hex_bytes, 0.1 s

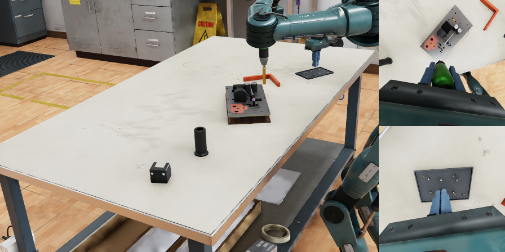R 535 731 2167, -3 100 -2, -81 -4 -58, 2. L 226 468 1686, -11 97 22, 88 -1 47, 34. Base. Camera 776, -3 42 91, 100 7 0

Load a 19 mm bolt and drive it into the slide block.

87F8D67C66F8828927FFF800800800800800800FFF800800800
